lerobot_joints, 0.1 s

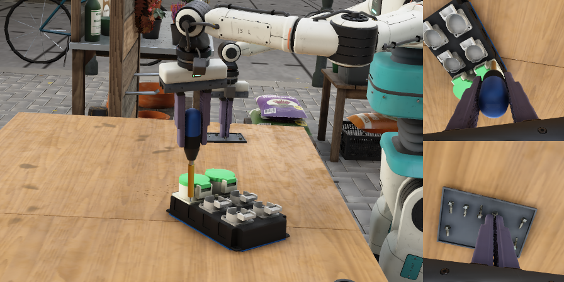R joints 60 44 -76 64 76 -75 -92, 530 -359 775, -1 3 -100, -93 -36 0, 3. L joints 79 56 -76 71 94 -91 -51, 530 388 962, 0 -20 -98, 91 41 -9, 36. Torso joints 409. Base. Camera 337 1789 1363, 10 -96 -27, -99 -12 6
{"right_j1.pos": 59.9, "right_j2.pos": 44.4, "right_j3.pos": -75.5, "right_j4.pos": 64.1, "right_j5.pos": 75.9, "right_j6.pos": -74.7, "right_j7.pos": -92.3, "right_grip.pos": 2, "left_j1.pos": 79.1, "left_j2.pos": 56.4, "left_j3.pos": -75.5, "left_j4.pos": 70.7, "left_j5.pos": 93.6, "left_j6.pos": -90.7, "left_j7.pos": -51.4, "left_grip.pos": 28, "t1.pos": 408.5, "forward.pos": 0.0, "left.pos": 0.0, "turn_left.pos": 0.0}

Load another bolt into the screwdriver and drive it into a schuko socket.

{"right_j1.pos": 59.7, "right_j2.pos": 44.3, "right_j3.pos": -75.5, "right_j4.pos": 63.8, "right_j5.pos": 76.0, "right_j6.pos": -74.5, "right_j7.pos": -92.5, "right_grip.pos": 0, "left_j1.pos": 80.4, "left_j2.pos": 55.2, "left_j3.pos": -76.9, "left_j4.pos": 75.1, "left_j5.pos": 89.6, "left_j6.pos": -91.4, "left_j7.pos": -45.8, "left_grip.pos": 0, "t1.pos": 408.5, "forward.pos": -0.2, "left.pos": 0.0, "turn_left.pos": 0.0}
